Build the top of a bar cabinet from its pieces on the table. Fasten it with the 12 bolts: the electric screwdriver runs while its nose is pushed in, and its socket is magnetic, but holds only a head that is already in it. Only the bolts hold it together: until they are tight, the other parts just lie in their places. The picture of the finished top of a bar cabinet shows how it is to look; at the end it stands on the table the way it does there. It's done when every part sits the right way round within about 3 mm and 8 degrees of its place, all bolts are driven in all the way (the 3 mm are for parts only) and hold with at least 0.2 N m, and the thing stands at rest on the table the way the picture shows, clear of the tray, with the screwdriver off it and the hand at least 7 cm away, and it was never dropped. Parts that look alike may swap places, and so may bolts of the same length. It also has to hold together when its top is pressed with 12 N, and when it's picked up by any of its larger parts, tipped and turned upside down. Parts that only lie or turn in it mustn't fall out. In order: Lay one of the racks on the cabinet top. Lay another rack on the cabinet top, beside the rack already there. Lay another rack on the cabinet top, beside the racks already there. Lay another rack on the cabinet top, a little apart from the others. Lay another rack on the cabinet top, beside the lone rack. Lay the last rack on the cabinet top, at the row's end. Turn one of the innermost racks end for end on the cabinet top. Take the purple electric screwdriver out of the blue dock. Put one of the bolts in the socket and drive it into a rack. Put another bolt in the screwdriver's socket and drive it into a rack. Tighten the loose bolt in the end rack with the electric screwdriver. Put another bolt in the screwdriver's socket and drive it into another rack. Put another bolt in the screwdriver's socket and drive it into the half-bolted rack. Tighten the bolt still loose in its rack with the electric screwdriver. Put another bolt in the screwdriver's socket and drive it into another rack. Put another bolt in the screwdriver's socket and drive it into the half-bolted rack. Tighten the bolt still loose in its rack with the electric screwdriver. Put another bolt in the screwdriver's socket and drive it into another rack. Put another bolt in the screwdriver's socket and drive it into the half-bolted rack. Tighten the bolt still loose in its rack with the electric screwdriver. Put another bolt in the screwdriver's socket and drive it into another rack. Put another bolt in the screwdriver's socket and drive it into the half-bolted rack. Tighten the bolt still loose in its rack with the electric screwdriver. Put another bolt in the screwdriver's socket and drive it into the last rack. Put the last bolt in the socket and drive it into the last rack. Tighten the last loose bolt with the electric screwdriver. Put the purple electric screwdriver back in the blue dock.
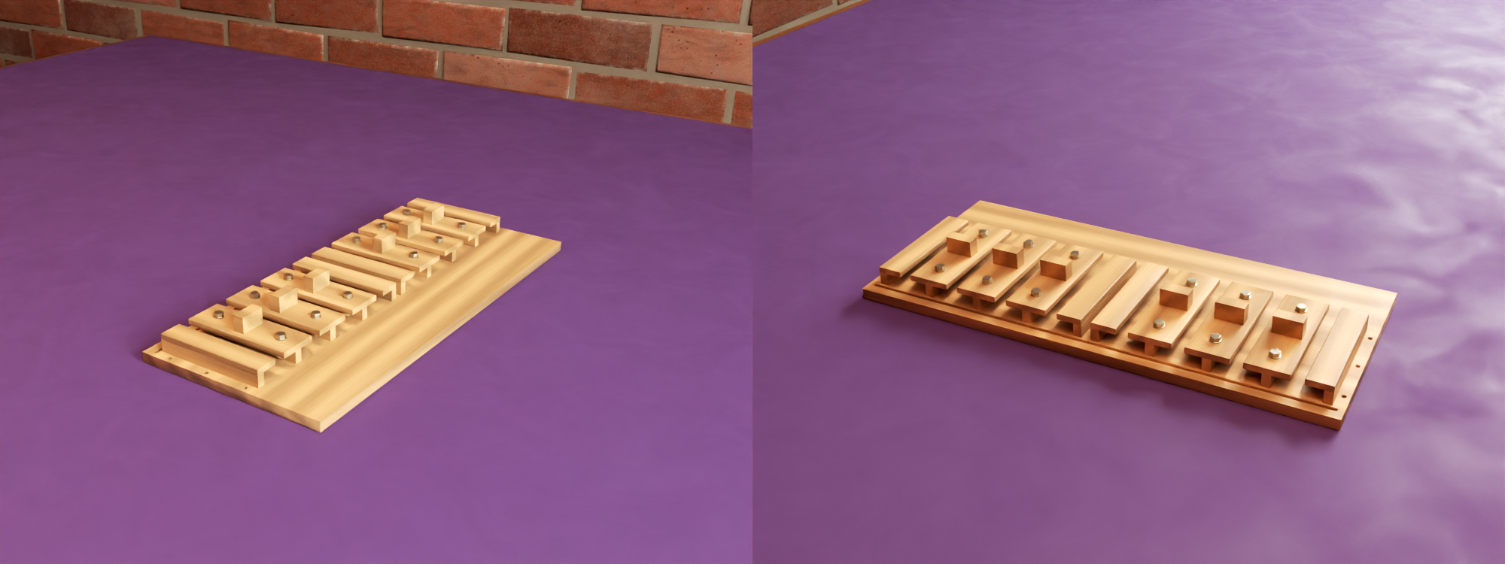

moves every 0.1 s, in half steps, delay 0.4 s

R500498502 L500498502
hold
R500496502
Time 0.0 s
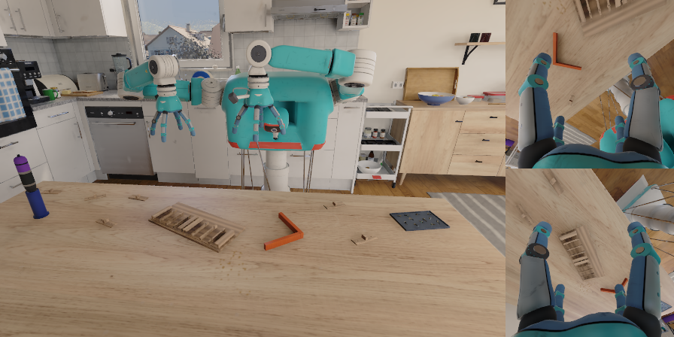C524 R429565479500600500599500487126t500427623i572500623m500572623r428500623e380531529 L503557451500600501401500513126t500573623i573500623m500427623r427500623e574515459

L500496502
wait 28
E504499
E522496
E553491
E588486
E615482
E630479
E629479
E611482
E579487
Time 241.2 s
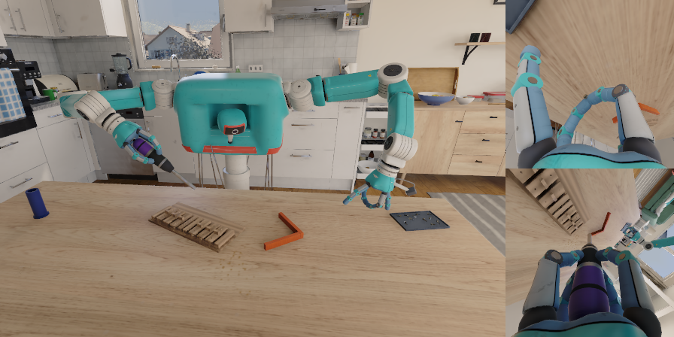C524 R426572439573567491563427474029t500479623i521500622m500522622r478500622e340543499 L588619442469595504515509402000t500505611i584500617m500494611r416500617e620528499

Rt498523487i478492488m490476487r533493478 L451492511475558515500
Rt498523487i478492488m490476487r533493478 L452490509473558515500r499500499
Rt498523487i478492488m490476487r533493478 L453490509473558515500
Rt498523487i478492488m490476487r533493479 L453490509473556515500
Rt498523487i478492488m490476487r533493479 L452492509470556516500r501500500
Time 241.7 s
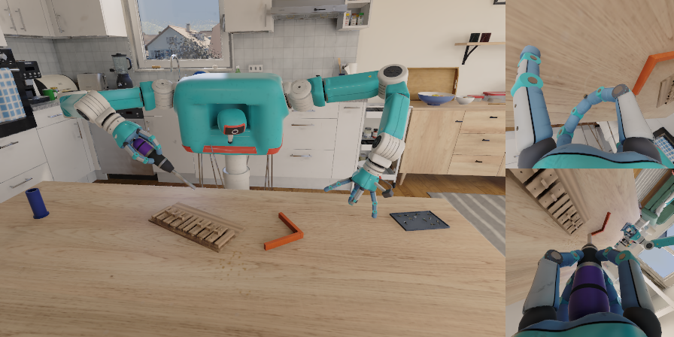C524 R426572439573567491563427474029t500479623i521500622m500522622r478500622e340543499 L575617444459591505460488409000t500505611i584500617m500494611r415500617e620529498

Rt498523487i478492488m490476487r533493479 L452490509468556516500
Rt498523487i478492488m490476487r533493478 L453490511468556516500
Rt498523487i478492488m490476487r533493478 L453490511466554515500e497506489
Rt498523487i478492488m490476487r533493478 L450490513466552517500
Rt498523487i478492488m490476487r533493479 L451490511464552516500
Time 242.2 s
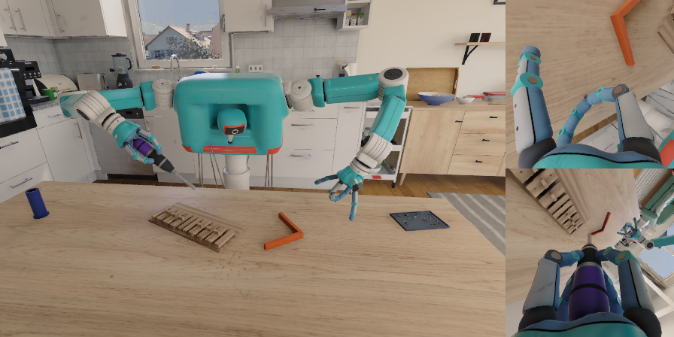C524 R426572439573567491563427474029t500479623i521500622m500522622r478500622e340543499 L562616446450586506424460448000t500505611i584500617m500494611r415500617e620531497

Rt498523487i478492488m490476487r533493479 L451492511464552516500
Rt498523487i478492488m490476487r533493479 L452492509462552516500
Rt498523487i478492488m490476487r533493478 L453492509462550516500
Rt498523487i478492488m490476487r533493478 L453492511462550516500
Rt498523487i478492488m490476487r533493478 L453492509459548517500
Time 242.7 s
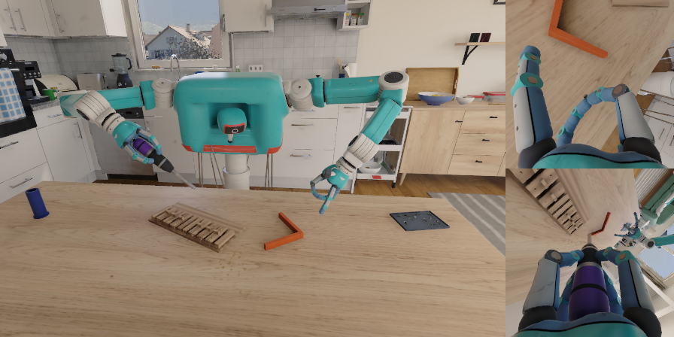C524 R426572439573567491563427474029t500479623i521500622m500522622r478500622e340542500 L548614449442581507419441504000t500505611i584500617m500494611r416500617e619534494

Rt498523487i478492488m490476487r533493479 L451492511458548517500
Rt498523487i478492488m490476487r533493479 L451492511458548517500e494520484
Rt498523487i478492488m490476487r533493479 L453492509457546519500
Rt498523487i478492488m490476487r533493478 L452492509455544518500
Rt498523487i478492488m490476487r533493478 L453490511453542517500
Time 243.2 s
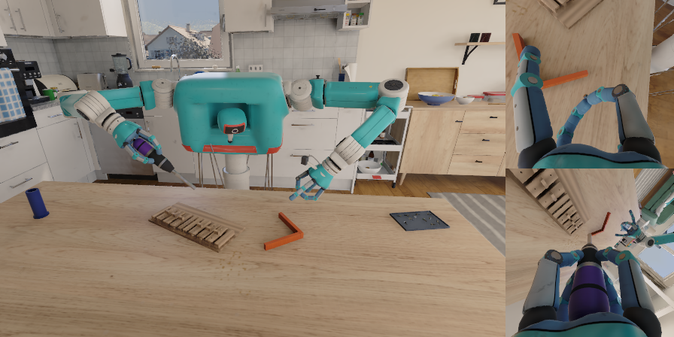C524 R426572439573567491563427474029t500479623i521500622m500522622r478500622e340542500 L535612451434574509443443559000t500505611i584500617m500494611r416500617e618540491

Rt498523487i478492488m490476487r533493479 L453490511456542516500
Rt498523487i478492488m490476487r533493479 L453492509456540516500
Rt498523487i478492488m490476487r533493479 L460492509460534515500
Rt498523487i478492488m490476487r533493478 L473494507472524510500
Rt498523487i478492488m490476487r533493478 L484494506484514506500
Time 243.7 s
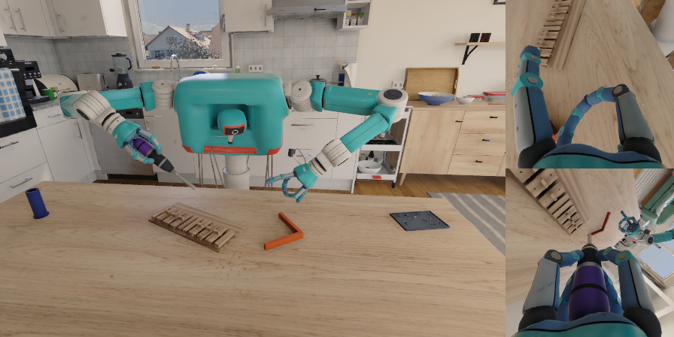C524 R426572439573567491563427474029t500479623i521500622m500522622r478500622e340543499 L522611453426567509484470594000t500505611i584500617m500494611r416500617e616547487

Rt498523487i478492488m490476487r533493479
Rt498523487i478492488m490476487r533493479
Rt498523487i478492488m490476487r533493479
Rt498523487i478492488m490476487r533493478
Rt498523487i478492488m490476487r533493478
